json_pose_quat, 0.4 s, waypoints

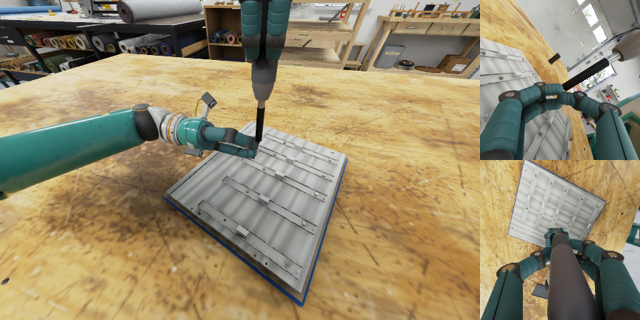R 406 53 242, -4 -2 -100, -99 -12 4, 21, tips 0 -18 143, 12 21 146, -12 18 146. L 402 45 93, -4 -100 -2, -65 1 76, 0, tips 0 5 129, 12 -4 130, -12 -4 130. Base. Head 15 45. Camera 187 21 276, 68 18 -71, 26 -97 0
{"right": {"position": [0.406, 0.053, 0.242], "rotation": [0.020, 0.747, -0.664, -0.007], "gripper": 0.021, "thumb": [0.000, -0.018, 0.143], "index": [0.012, 0.021, 0.146], "middle": [-0.012, 0.018, 0.146]}, "left": {"position": [0.402, 0.045, 0.093], "rotation": [0.663, 0.665, -0.259, 0.227], "gripper": 0.000, "thumb": [0.000, 0.005, 0.129], "index": [0.012, -0.004, 0.130], "middle": [-0.012, -0.004, 0.130]}, "base": [0.000, 0.000, 0.000], "head": [0.263, 0.786]}

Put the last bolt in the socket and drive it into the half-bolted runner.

{"right": {"position": [0.407, 0.053, 0.248], "rotation": [0.019, 0.749, -0.662, -0.007], "gripper": 0.006, "thumb": [0.000, 0.004, 0.133], "index": [0.012, -0.002, 0.136], "middle": [-0.012, 0.004, 0.141]}, "left": {"thumb": [0.000, 0.003, 0.127], "index": [0.012, -0.002, 0.129], "middle": [-0.012, -0.002, 0.129]}, "head": [0.261, 0.785]}
